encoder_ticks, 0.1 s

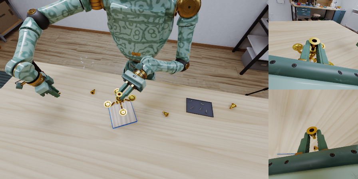R joints 86 53 -87 74 -114 100 37, 537 -361 95, -12 18 -98, -75 -66 -3, 20. L joints 24 14 -40 120 8 -55 -144, 535 5 190, 86 -47 -20, -49 -87 -7, 17. Torso joints 281. Base. Camera 827 130 690, -56 -12 -82, -21 98 0
3030,2649,1053,2885,753,3181,2473,20,2323,2202,1590,3415,2138,1427,404,17,281,0,0,2048

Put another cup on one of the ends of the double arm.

3030,2649,1053,2885,754,3181,2473,17,2322,2202,1590,3416,2137,1427,405,36,281,0,0,2048
